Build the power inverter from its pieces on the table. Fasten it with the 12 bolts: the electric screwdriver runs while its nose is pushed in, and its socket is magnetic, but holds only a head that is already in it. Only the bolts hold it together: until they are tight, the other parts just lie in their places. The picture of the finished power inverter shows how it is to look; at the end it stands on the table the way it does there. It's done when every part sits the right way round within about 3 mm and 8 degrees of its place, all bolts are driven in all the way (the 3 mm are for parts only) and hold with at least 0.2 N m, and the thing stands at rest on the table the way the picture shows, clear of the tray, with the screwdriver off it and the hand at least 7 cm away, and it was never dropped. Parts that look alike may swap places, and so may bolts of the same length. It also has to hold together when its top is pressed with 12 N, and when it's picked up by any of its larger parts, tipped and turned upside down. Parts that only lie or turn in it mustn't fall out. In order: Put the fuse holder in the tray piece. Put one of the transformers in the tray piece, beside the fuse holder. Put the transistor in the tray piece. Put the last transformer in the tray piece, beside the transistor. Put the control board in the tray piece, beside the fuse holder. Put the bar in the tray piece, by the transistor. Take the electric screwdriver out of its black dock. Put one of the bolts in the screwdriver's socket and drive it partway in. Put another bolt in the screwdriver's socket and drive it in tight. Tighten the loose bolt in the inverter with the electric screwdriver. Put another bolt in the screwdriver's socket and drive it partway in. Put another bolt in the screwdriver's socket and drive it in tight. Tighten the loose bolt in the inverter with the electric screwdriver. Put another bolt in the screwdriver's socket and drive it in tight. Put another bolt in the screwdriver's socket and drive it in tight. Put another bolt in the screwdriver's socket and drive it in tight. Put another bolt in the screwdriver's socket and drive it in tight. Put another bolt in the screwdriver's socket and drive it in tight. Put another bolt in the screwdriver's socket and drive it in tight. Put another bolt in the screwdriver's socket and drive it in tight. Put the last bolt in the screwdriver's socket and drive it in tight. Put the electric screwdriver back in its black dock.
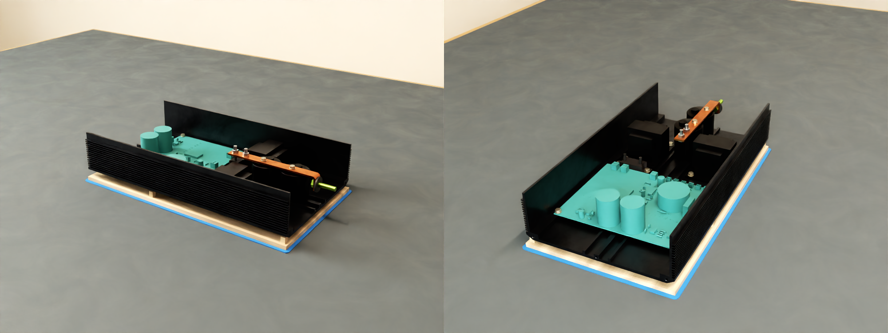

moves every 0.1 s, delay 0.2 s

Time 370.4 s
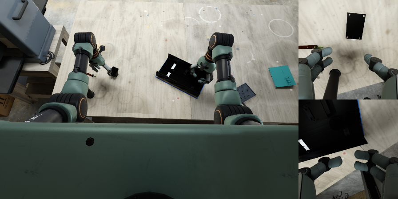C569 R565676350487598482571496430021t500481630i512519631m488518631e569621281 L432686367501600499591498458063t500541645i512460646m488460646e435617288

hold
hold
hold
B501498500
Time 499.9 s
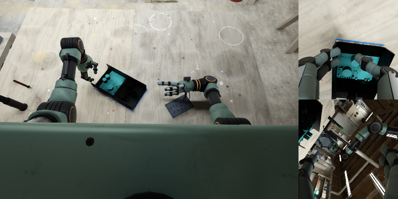C569 R518662331401489488516427434126t500428645i512571646m488571646e569625272 L414687359501600499542501591012t500513641i512484644m488483644e422619281

L480504494500497500500
L490502496i500495501
hold
hold
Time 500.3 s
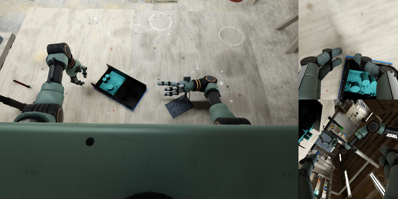C569 R518662331401489488516427434126t500428645i512571646m488571646e569625272 L402691357501600499537501593028t500523645i512478647m488478647e416618280

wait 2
L500499499
B500502500
B500509500
B500519500
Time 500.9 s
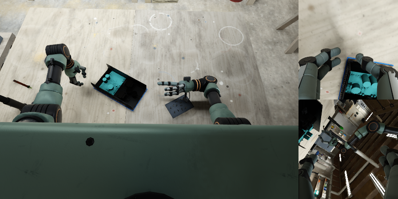C569 R518662331401489488516427434126t500428645i512571646m488571646e569625272 L402691356501600499537501593030t500524646i512477647m488477647e416618280

B500529500
B499539501
B499548501
B499554500
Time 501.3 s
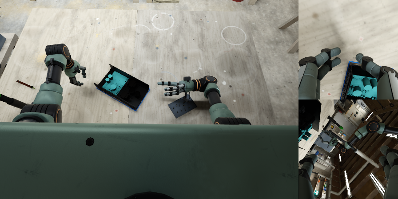C569 R517663331401488488516427434126t500428645i512571646m488571646e565625272 L401690356500600499537501593030t500524646i512477647m488477647e411618279

B500560500
B499565501
B499567501
B499566501
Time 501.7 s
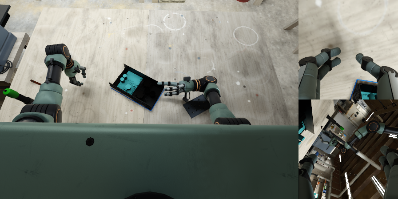C569 R518662331401489488516427434126t500428645i512571646m488571646e564625272 L401690356500600499537501593030t500524646i512477647m488477647e411618280

B500566501
B500563500
B499560500
B499553501
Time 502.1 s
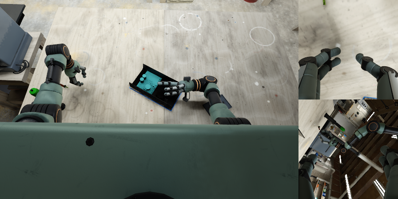C569 R518662331401489488516427434126t500428645i512571646m488571646e566625272 L402691356501600499537501593030t500524646i512477647m488477647e413618280

B500547501
B500538500
B499529500
B500518500
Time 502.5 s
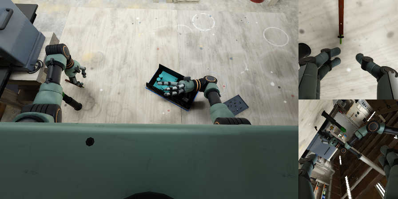C569 R519662331401489488516427434126t500428645i512571646m488571646e569625272 L402691356501600499537501593030t500524646i512477647m488477647e415618280

hold
hold
hold
hold
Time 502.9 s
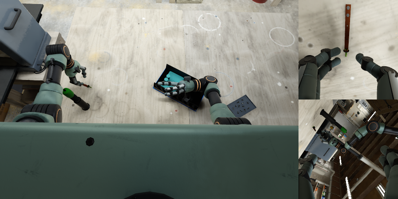C569 R519662331401489488516427434126t500428645i512571646m488571646e571625272 L403691356501600499537501593030t500524646i512477647m488477647e418618280

hold
hold
hold
hold
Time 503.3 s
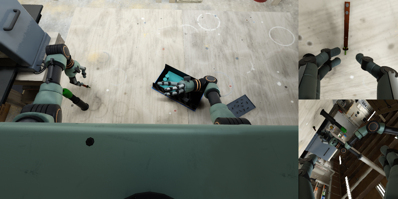C569 R518662331401489488516427434126t500428645i512571646m488571646e569625272 L402691356501600499537501593030t500524646i512477647m488477647e416618280

hold
hold
hold
hold
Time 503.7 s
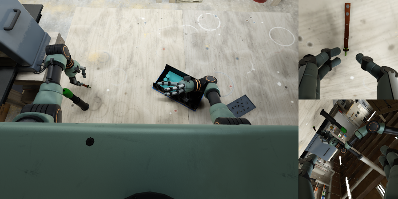C569 R518662331401489488516427434126t500428645i512571646m488571646e569625272 L402691356501600499537501593030t500524646i512477647m488477647e416618280

hold
hold
hold
hold
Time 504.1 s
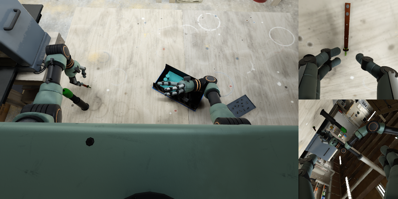C569 R518662331401489488516427434126t500428645i512571646m488571646e569625272 L402691356501600499537501593030t500524646i512477647m488477647e416618280

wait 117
L500502499
L500506499
L501512498
L501518497
L500521497501500501500
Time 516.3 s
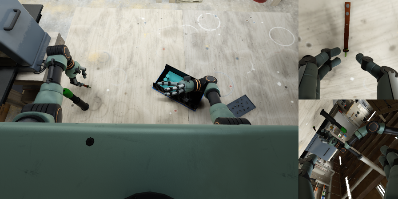C569 R518662331401489488516427434126t500428645i512571646m488571646e569625272 L402694356501600499537501593030t500524646i512477647m488477647e417618280

L499522498
L500520498
L500515499
L500510499
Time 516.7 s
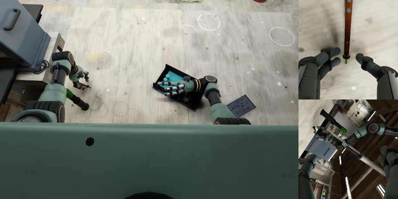C569 R518662331401489488516427434126t500428645i512571646m488571646e569625272 L401704356500600499537501593030t500524646i512477647m488477647e419617283

L500505499
hold
L501499499
hold
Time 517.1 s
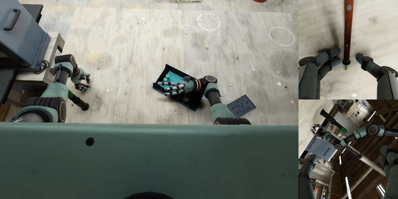C569 R518662331401489488516427434126t500428645i512571646m488571646e569625272 L401707356500600500537500593030t500524646i512477647m488477647e419616285

hold
L500499499
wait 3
L501498500
L501496502
L502495503
L502495503
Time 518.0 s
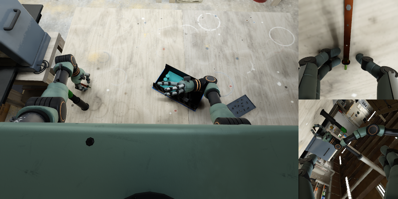C569 R518662331401489488516427434126t500428645i512571646m488571646e569625272 L401707356500600500537500593030t500524646i512477647m488477647e419616285

L503495503
L502495503
L502496503
L502497503
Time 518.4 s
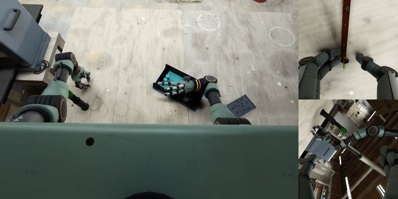C569 R518662331401489488516427434126t500428645i512571646m488571646e569625272 L402705358500600500537500593030t500524646i512477647m488477647e420615287

L501491501500502500500
L497478496500505500500
L494470491500506500500
L493467490500507500500
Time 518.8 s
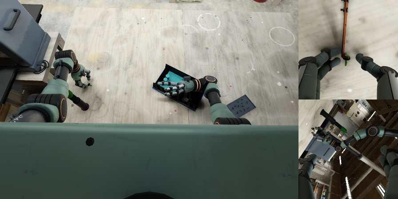C569 R518663331401489488516427434126t500428645i512571646m488571646e569625271 L402701358500600500540501592030t500524646i512477647m488477647e419616285

L494473493499505499500
L497487497499502499500
hold
hold
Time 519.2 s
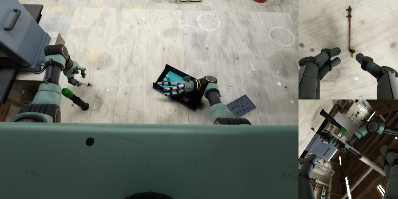C569 R518662331401489488516427434126t500428645i512571646m488571646e569625272 L400690356500600499547501589030t500524646i512477647m488477647e415617280

L501499499
L501499498
hold
hold
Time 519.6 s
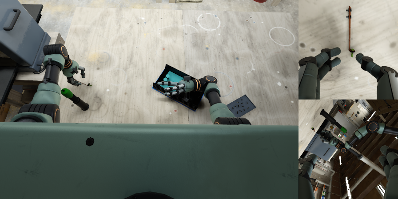C569 R518662331401489488516427434126t500428645i512571646m488571646e569625272 L400691356500600499547501588030t500524646i512477647m488477647e415617279

hold
hold
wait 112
L500501499t500494500i500505500m500506500
L501504500
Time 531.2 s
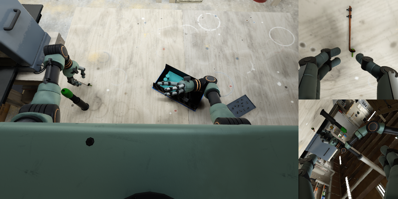C569 R518662331401489488516427434126t500428645i512571646m488571646e569625272 L400691356500600499547501588030t500524646i512477647m488477647e415617279

L502509500501499501500t500494500i500505500m500506500
L502515500501497501500t500497499i500503499m500503499
L501519500501497501500t500491497i500507498m500507498
L501520500501498501500t500499500i500502500m500501500
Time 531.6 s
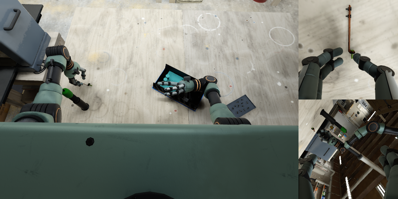C569 R518662331401489488516427434126t500428645i512571646m488571646e569625272 L400695356500600499545501589018t500517646i512482647m488483647e416617281

L501518499t500502501
L501515499501499500500
L500510500
L500505500
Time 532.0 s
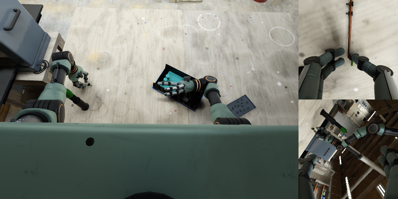C569 R518662331401489488516427434126t500428645i512571646m488571646e569625272 L400703356499600500543500590015t500516645i512484646m488485647e418616284

L500501499
hold
L500499499
hold
hold
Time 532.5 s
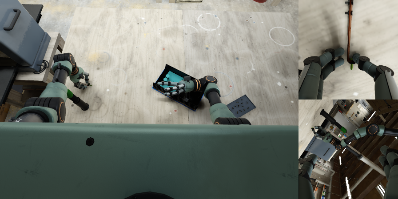C569 R518662331401489488516427434126t500428645i512571646m488571646e569625272 L400705357499600501543500590016t500517646i512484647m488485647e419616285

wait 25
L500501499
L500504499
L501504499
hold
hold
